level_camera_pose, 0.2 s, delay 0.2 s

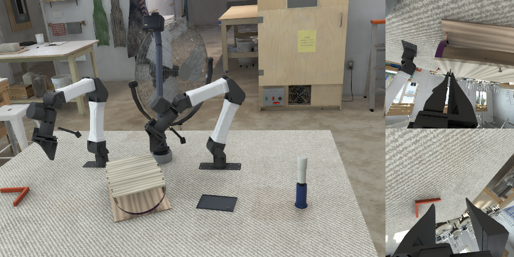R -654 666 1452, -22 85 -47, 43 -35 -83, 69. L -237 702 1536, -72 68 -12, 16 0 -99, 6. Camera 852, -3 37 93, 100 8 0
R336667613478585453543465417069 L441675634428568488516500401006

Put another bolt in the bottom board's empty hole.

L441677634427568488516500401003
